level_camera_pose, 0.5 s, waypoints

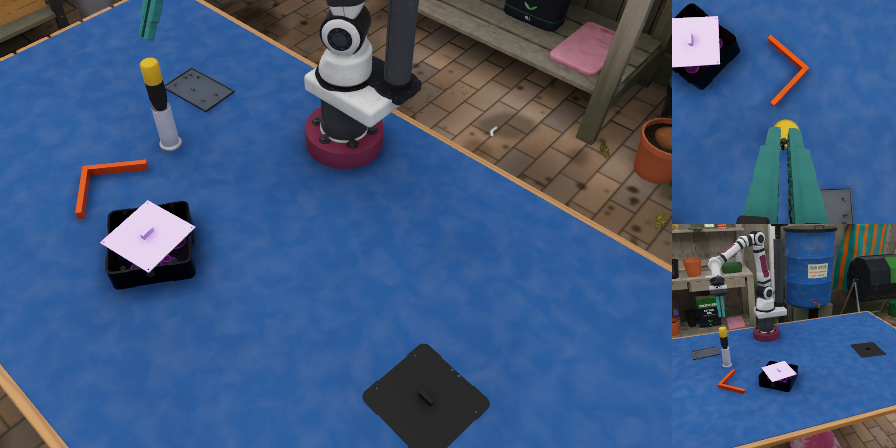R -357 681 1044, -33 88 -33, -71 -1 70, 6. Camera 961, 0 77 64, 100 0 0
R411670511467588467429499570006

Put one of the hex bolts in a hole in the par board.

R419671467469557424407499537000
